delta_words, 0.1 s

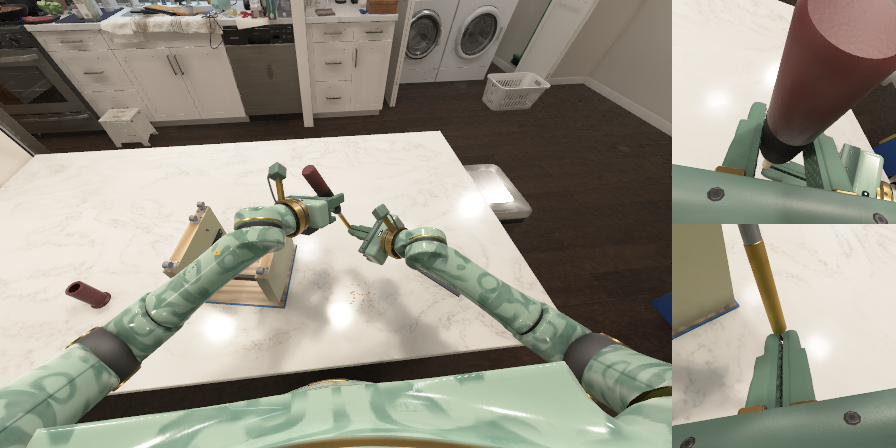R 48 508 366, -60 53 60, 54 -29 79, 2. L -9 395 376, 54 41 74, 84 -36 -41, 29. Base. Camera 681, 0 79 61, 100 0 0

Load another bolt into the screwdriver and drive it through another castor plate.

R left 1 up 1 near 1 tipaway 2 cw 3 close 2 L right 0 tipaway 0 close 29
